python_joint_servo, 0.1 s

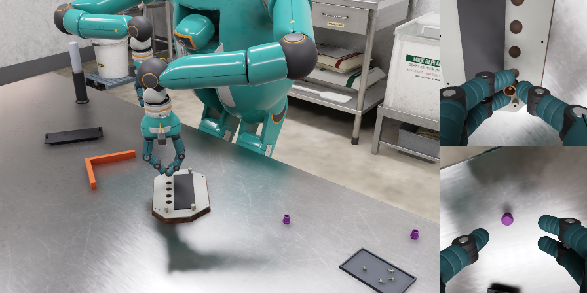R joints 74 47 -73 137 68 -94 29, 272 -97 70, 0 -1 -100, 26 97 -1, 47, tips 0 -33 145, 12 31 147, -12 31 147. L joints 74 58 -65 98 -100 86 13, 474 213 58, -5 1 -100, 73 -68 -5, 1, tips 0 10 145, 12 -7 146, -12 -10 147. Torso joints 456. Base. Camera 1081 932 608, -66 -59 -47, -66 75 -1
right.servo_j([1.284, 0.823, -1.266, 2.398, 1.189, -1.636, 0.500])
right.gripper.move(0.047)
right.move_thumb(0.000, -0.033, 0.145)
right.move_index(0.012, 0.031, 0.147)
right.move_middle(-0.012, 0.031, 0.147)
left.servo_j([1.289, 1.004, -1.130, 1.713, -1.753, 1.499, 0.222])
left.gripper.move(0.001)
left.move_thumb(0.000, 0.010, 0.145)
left.move_index(0.012, -0.007, 0.146)
left.move_middle(-0.012, -0.010, 0.147)
torso.move(0.456)
base.move(0.000, 0.000, 0.000)

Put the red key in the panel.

right.gripper.move(0.048)
left.servo_j([1.275, 0.986, -1.143, 1.688, -1.771, 1.484, 0.221])
left.gripper.move(0.000)
left.move_thumb(0.000, 0.007, 0.144)
left.move_index(0.012, -0.006, 0.146)
left.move_middle(-0.012, -0.005, 0.145)
